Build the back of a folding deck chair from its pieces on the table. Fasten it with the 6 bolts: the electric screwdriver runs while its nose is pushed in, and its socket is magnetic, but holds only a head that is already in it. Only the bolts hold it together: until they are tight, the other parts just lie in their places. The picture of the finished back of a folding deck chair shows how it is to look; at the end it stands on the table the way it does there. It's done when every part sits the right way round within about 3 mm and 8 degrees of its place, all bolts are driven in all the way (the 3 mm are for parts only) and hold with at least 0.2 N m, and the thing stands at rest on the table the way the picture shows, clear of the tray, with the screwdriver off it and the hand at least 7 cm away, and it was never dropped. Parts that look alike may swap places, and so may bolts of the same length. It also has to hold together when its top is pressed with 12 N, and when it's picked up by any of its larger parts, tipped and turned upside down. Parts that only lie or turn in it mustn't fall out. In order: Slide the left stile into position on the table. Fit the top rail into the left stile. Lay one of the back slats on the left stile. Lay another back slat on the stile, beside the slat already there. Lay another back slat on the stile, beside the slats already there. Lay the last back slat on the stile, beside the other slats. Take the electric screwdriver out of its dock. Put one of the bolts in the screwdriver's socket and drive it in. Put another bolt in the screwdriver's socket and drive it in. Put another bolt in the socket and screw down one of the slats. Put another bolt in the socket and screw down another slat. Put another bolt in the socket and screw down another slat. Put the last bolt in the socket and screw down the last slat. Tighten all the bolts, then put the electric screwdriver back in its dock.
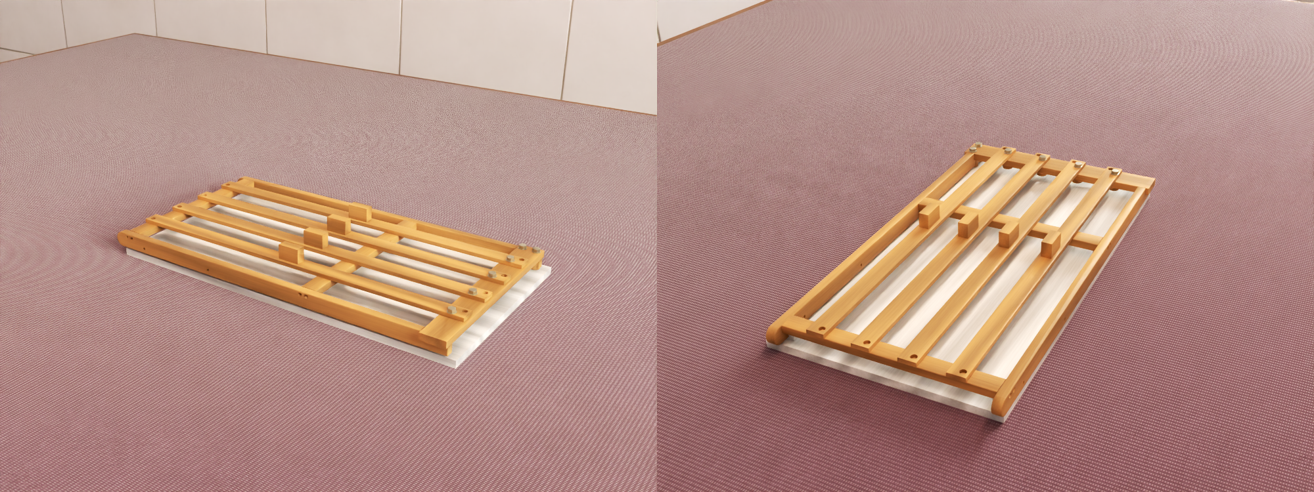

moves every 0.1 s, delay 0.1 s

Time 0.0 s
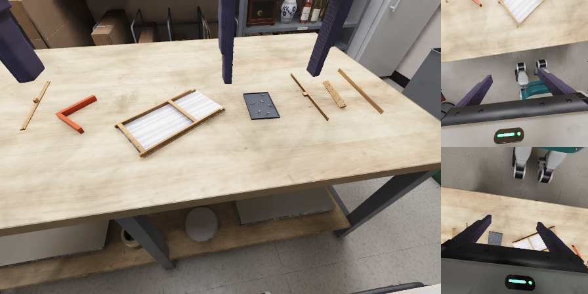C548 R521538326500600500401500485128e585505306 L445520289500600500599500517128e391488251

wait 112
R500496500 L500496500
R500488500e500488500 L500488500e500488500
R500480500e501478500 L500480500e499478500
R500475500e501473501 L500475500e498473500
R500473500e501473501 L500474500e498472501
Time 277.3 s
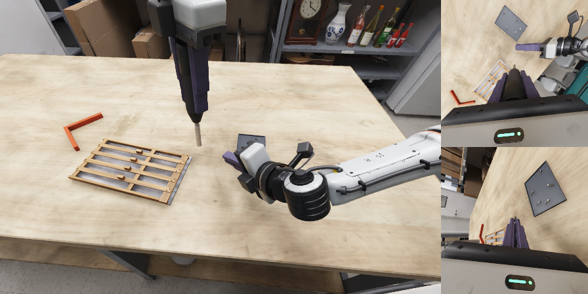C548 R505605340458552574552581473003e604546303 L489558333500600500561501421037e430502288

R489494490534479470500e482508509
R489494489534479470500e495520498
R488495488533479470500e505525492
R488496491530481474500e506517493
R487497497525484479500e506510494
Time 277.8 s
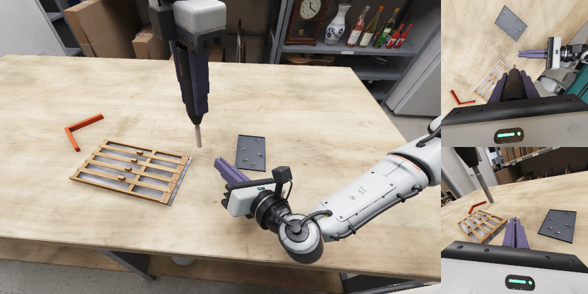C548 R499603333449528581585533542003e598554305 L489558333500600500561501421037e430502288

R486498505516490486500
R487499511507495493500
R489499512
R493500509
R497500505
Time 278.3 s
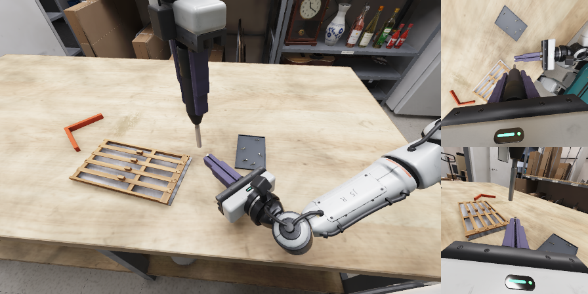C548 R492603337441520578580500561003e596555306 L489559333499600500561501421037e430502288

hold
hold
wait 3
L504502505
L508506511
R500500500 L509510512
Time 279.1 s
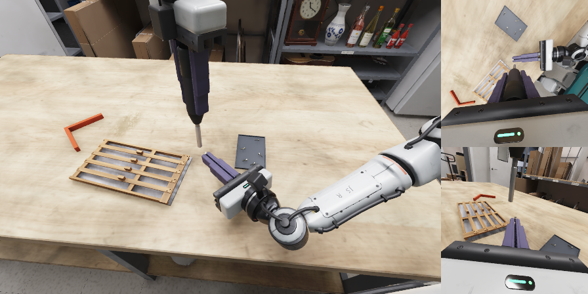C548 R491602337441520578580500560003e596555306 L490559335500600500561500421037e433503289

L507511510
L504509506
L501506502
hold
hold
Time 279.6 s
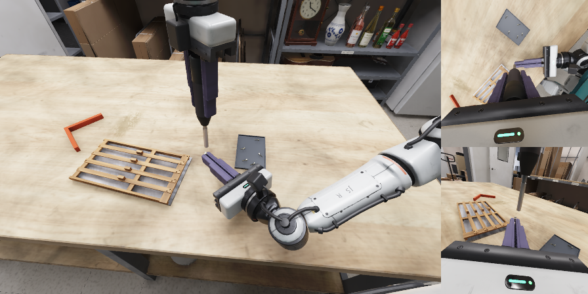C548 R491602337441520578580501560003e596555306 L492565338499600500561500421037e435506291

hold
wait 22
L500500499
L500502499
L499504498
L498506498
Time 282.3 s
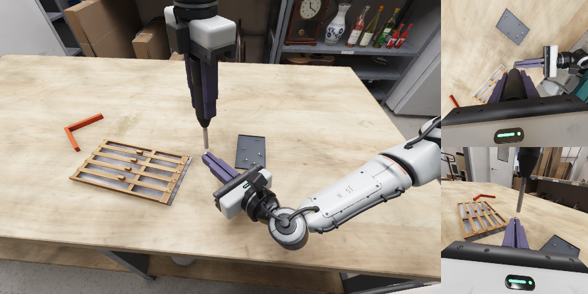C548 R491602337441520578580501560003e596555306 L492566338500600500561501421037e434506291

L498506498
R500499500 L499504498
L500503498
L500504499
L500503500
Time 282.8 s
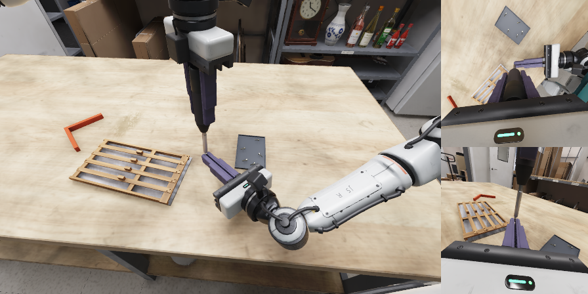C548 R491602337441520578580501560003e596555306 L492569337499600500561501421037e433508291

R500498500501500500500 L500502500
R499497500504500502500 L500503500
R499497501508500506500 L500504499
R499498501510500508509 L500505499
R499497501510500508500 L500505499
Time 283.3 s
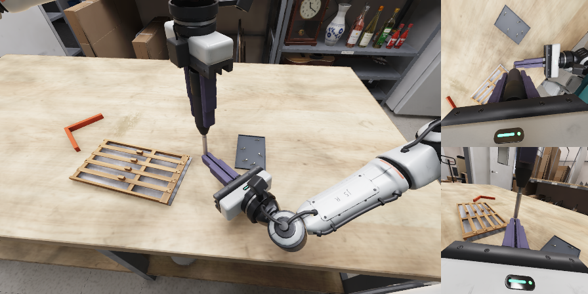C548 R491603338440512579580500560003e595560305 L492570337500600500561501421037e432508291

R499497501507500505500 L500505499
L500505499
hold
hold
L500500499
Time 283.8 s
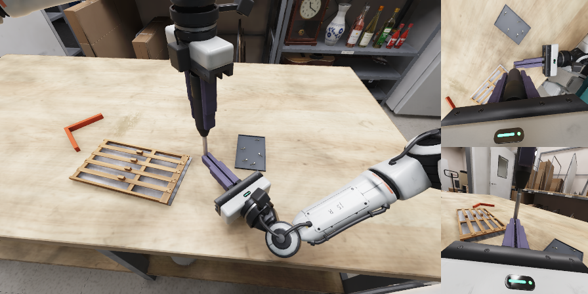C548 R491603338440504580580500560003e594562304 L492571337500600501561501421037e432509291

L500497500
L500498500
hold
R500499499 L500500499
hold
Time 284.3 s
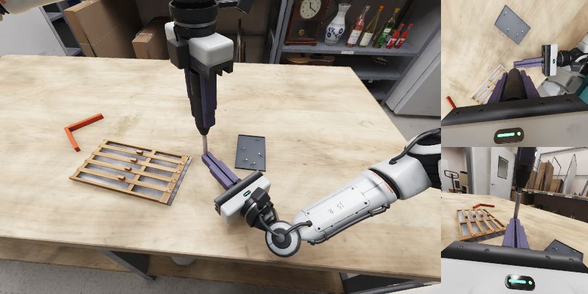C548 R491602338440503580580500560003e594562304 L492570337500600500561501421037e433509291

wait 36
R500500500500500500514
R500500500500500500510
hold
R500499500
hold
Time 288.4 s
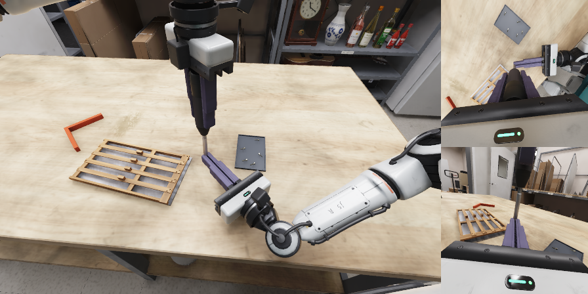C548 R491602338439503580580500561016e594562304 L492570337500600501561501421037e432509291

hold
L500499500
R501501498 L500496500
R502502496 L500493500
R504502495 L501490500
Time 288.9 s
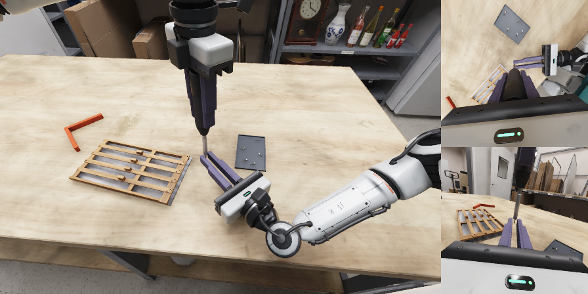C548 R491603337440503580580500560012e594563304 L492570337499600500561500421037e433508291

R503502496500500500497 L499490501e503494497
R498502499498500498509 L494494505
R490504502494500496500 L487500510
R481507505489500492500 L481506516
R475510506486500489497 L477512518
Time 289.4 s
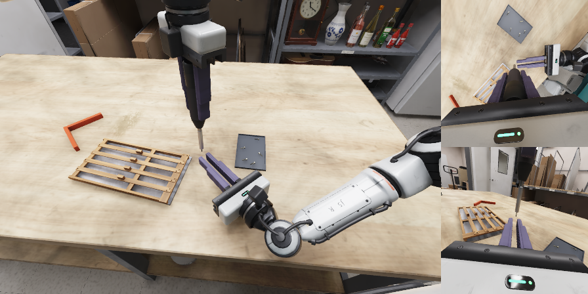C548 R488604338440514579580500560011e592561306 L487568341500600500561500421037e432508291

R472510507484500488500 L476515519
R472511507483500487500e469474517 L477515518
R472511507483499487497 L480514516
R473510508485500488500 L484514513
R476510513490500492500 L490516508
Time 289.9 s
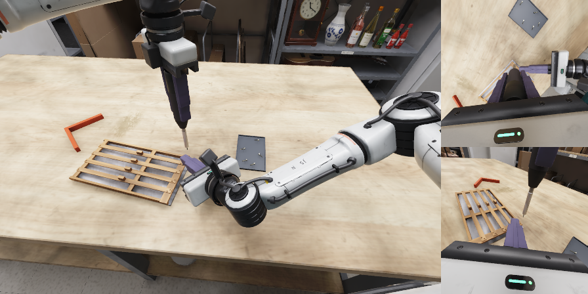C548 R472611342448549570580500560000e575549314 L475578350500600500561500421037e428515293

R480509516495500497500 L495515504
R489510512498500499500 L497512502
R495509506 L498509501
R499507502 L498506501
R500504500 L499502500
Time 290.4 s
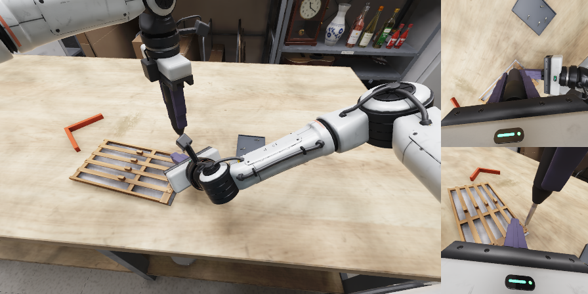C548 R466615348449554567580500560000e569549315 L473585352499600500561500421037e427518293

R501502499 L499500500
L500499500
hold
hold
hold
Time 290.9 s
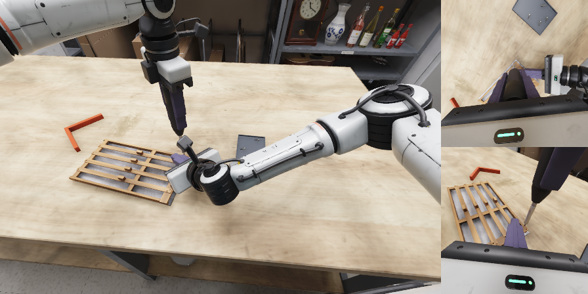C548 R467616347449554567580500560000e569550315 L473585352499600500561500421037e426519293

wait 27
R500501500 L500499500
R499502500 L499501499
L499502499
R500503500 L499502500e501498499
L501501500
hold
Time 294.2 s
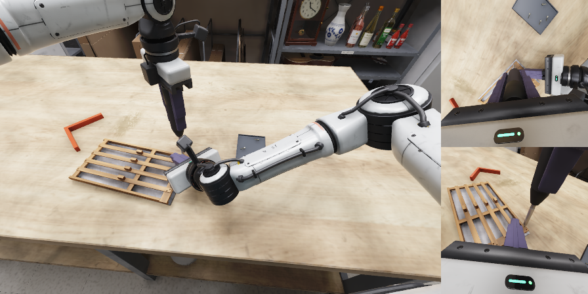C548 R466615348449553568580500560000e569550315 L473586352499600500561501421037e426518293

hold
L499499501
hold
L499500500
L499500499
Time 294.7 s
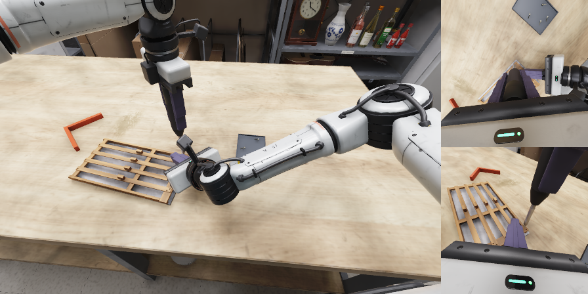C548 R466615348449553568580500560000e569550315 L473586352500600500561500421037e426518293

L500500498
L500501499
L501500501
hold
hold
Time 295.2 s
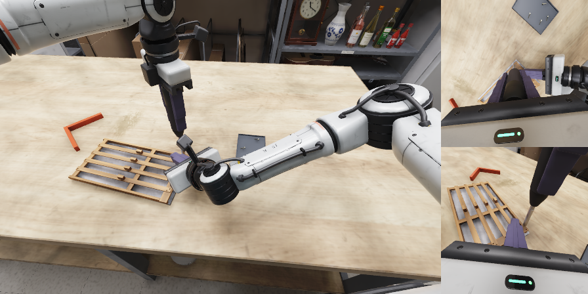C548 R466615348449553568580500560000e569550315 L473586352499600500561501421037e426518293

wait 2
L500499500
hold
L500500500
L500501500
L500502500
L500501501
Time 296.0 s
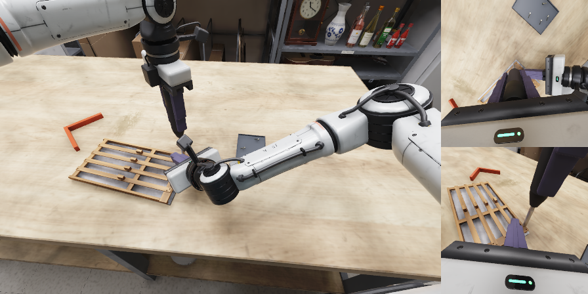C548 R466615348449553568580500560000e569550315 L473587352499600500561501421037e426518293

L500500501
L500500500
L500500498
L500500498
hold
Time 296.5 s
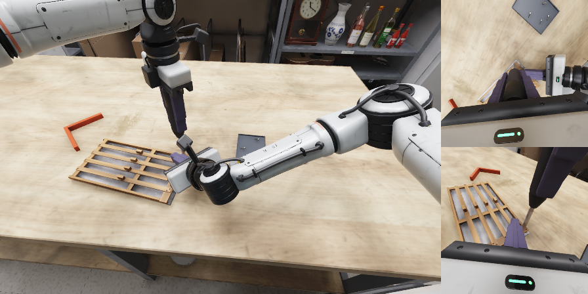C548 R466615348449553568580500560000e569550315 L473587352499600501561501421037e425518293

L500500500
L500500501
hold
L500500501
L500500500
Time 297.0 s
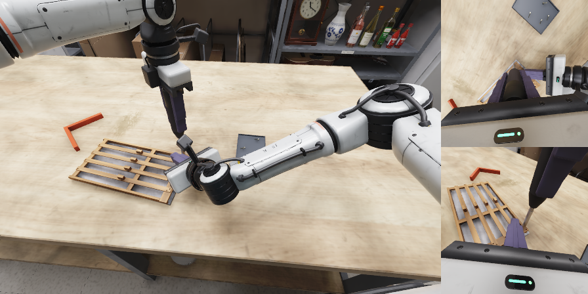C548 R466615348449553568580500560000e569550315 L473587352499600500561500421037e426519294

hold
L501500499
hold
L500500500
hold
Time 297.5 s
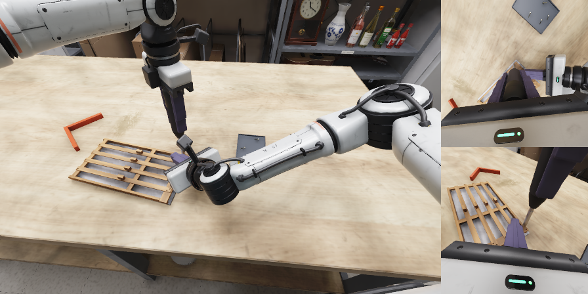C548 R466615348449553568580500560000e569550315 L473588352499600501561501421037e426519293

L499500500
hold
L500501500
L501501501
L502501501
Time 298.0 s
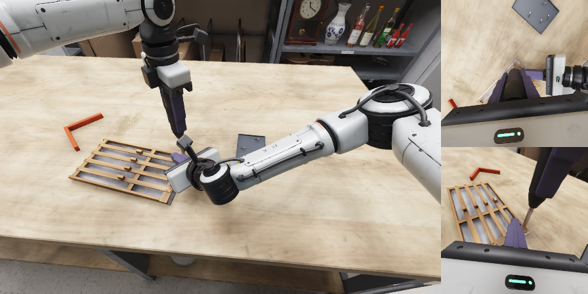C548 R466615348449553568580500560000e569550315 L473588352499600500561501421037e426519294

hold
L500501500
L499501500
hold
hold
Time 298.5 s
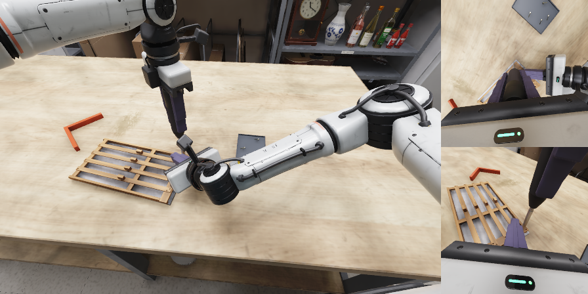C548 R466615348449553568580500560000e569550315 L473588352499600500561501421037e426519294

L500502499
L500503499
L501504499
L501504499
L500504499
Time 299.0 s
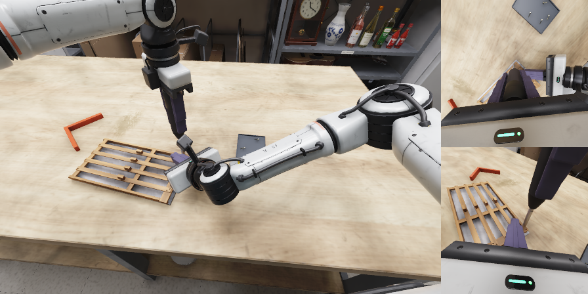C548 R466615348449553568580500560000e569550315 L473588352499600501561501421037e425519294

hold
L499503499
hold
L500504499
L500504500
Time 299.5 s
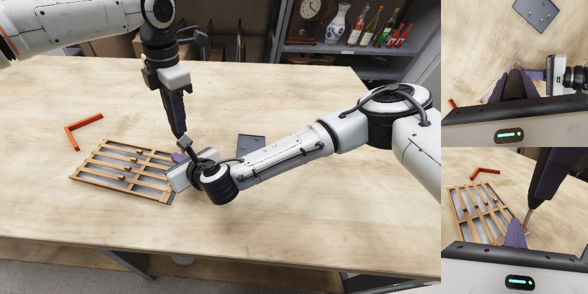C548 R466615348449553568580500560000e569550315 L473588352499600501561501421037e425519293

L500504501
hold
L500504499
hold
hold
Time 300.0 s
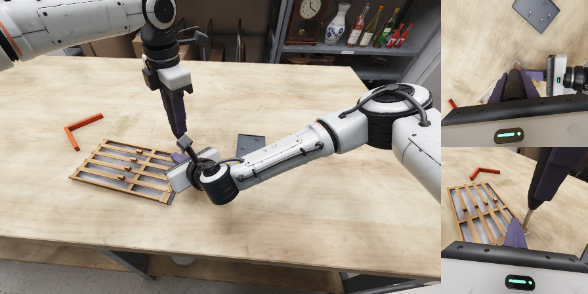C548 R466615348449553568580500560000e569550315 L473589352499600501561501421037e425519294

hold
hold
hold
L500504500
hold
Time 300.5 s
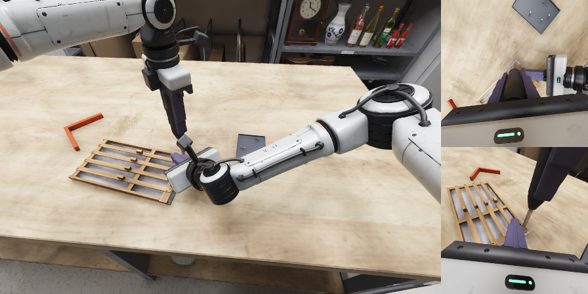C548 R466615348449553568580500560000e569550315 L473589352499600501561501421037e425519294

hold
hold
hold
L500504499
hold
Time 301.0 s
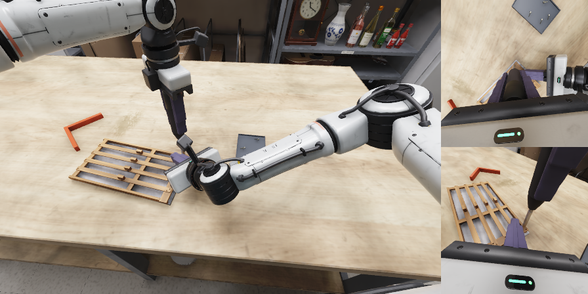C548 R466615348449553568580500560000e569550315 L473589352499600501561501421037e425519294

hold
hold
L500504500
hold
hold
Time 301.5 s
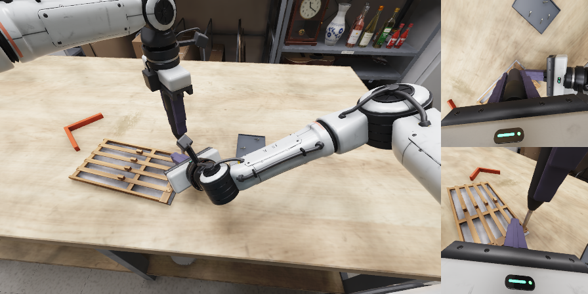C548 R466615348449553568580500560000e569550315 L473589352499600501561501421037e425520294

hold
L500504499
hold
hold
hold
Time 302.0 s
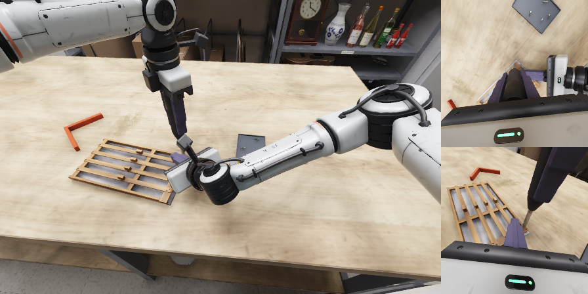C548 R466615348449553568580500560000e569550315 L473589352499600501561501421037e425520294

hold
L500504500
hold
hold
hold
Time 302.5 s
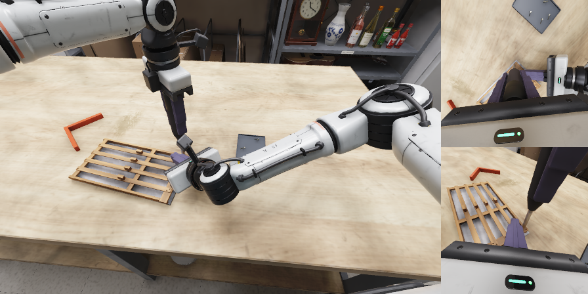C548 R466615348449553568580500560000e569550315 L473590352499600501561501421037e425520294

hold
hold
hold
L501504499499501500500
hold
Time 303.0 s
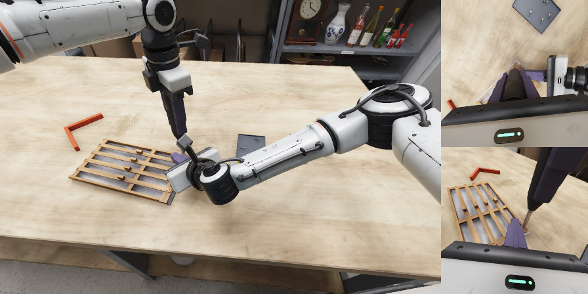C548 R466615348449553568580500560000e569550315 L473590352499600501561501421037e425520294

hold
L500503499
hold
hold
hold
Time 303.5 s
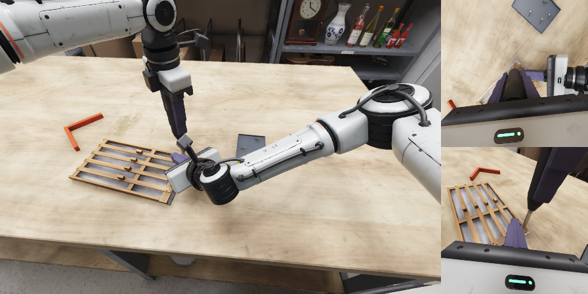C548 R466615348449553568580500560000e569550315 L473590352499600501561501421037e425520294

hold
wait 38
L500502500
L500499500
L500497499
L500494499
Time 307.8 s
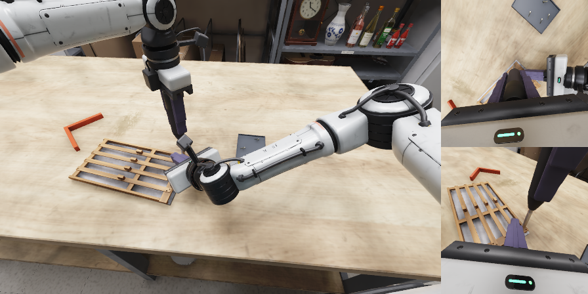C548 R466615348449553568580500560000e569550315 L473589352499600501561501421037e425520293

L500489499
R501501499 L500480499
R503497500 L501474500e504486498
R505491501498501500500 L501469500
R508484502497503501500 L502466498
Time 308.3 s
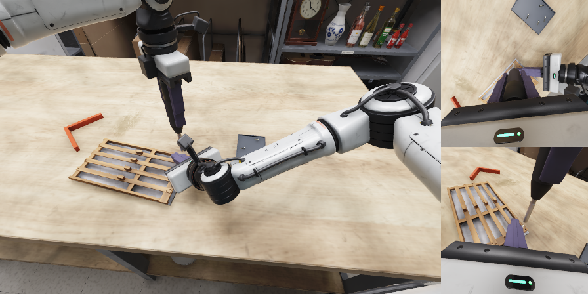C548 R467614347449554567580501560000e570548315 L473579351499600500561500420037e427515293

R514485503493509502500 L502463496
R521491503487518505500 L502462494e506481494
R526497503481525507500 L503461494
R529501503478529508500 L503461494
R529503503477530509507 L503461494
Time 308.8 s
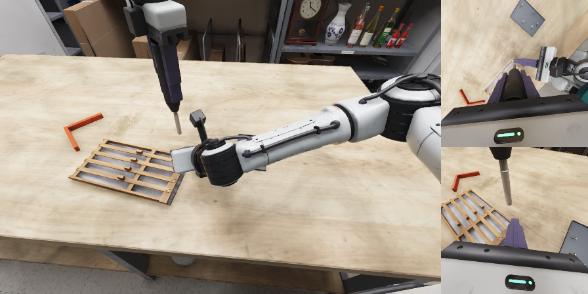C548 R479609349467568565594522525000e574546315 L474558348499600500561500421037e430506290

R529505502476531509500e506499499 L502462494
R528504501476531508500 L503465492
R527502500476531508500 L505469489e506483493
R528503499476530509500 L507477484
R527502499477530509500 L509487478
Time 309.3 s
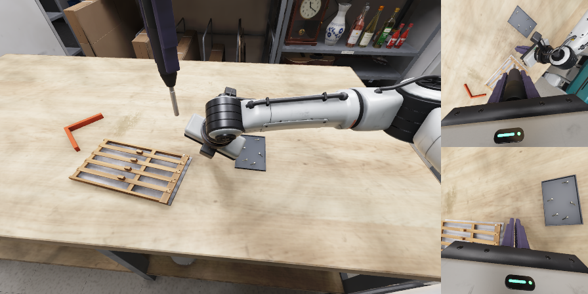C548 R495612350485589542583534457004e580547314 L477542343499600500561500421037e434498287

R526502499476531508504 L510496475
R525500499476531508500 L511500476
R525500499477530509500 L510501480e494496495
R524500498477530509500 L507501487
R522503499479526507500 L504500493
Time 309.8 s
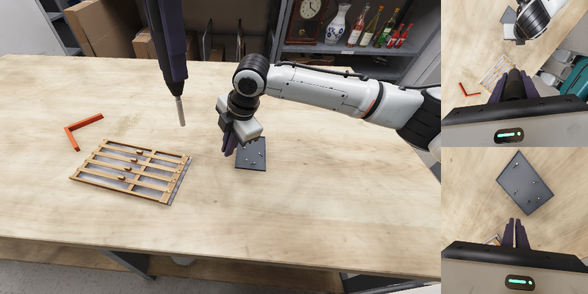C548 R509611349484598507538513408006e587549311 L482541332499600500561501421037e428495284

R520508501485518505500
R517512501492510503500
R511512501497504501500
R506508501
R503504500
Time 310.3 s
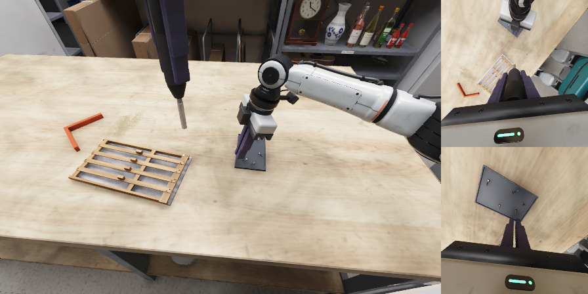C548 R516616349479598495520500402006e592553308 L482541331499600500561500421037e428495284

R501501500
hold
hold
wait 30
R500501500
R501502500500501500500
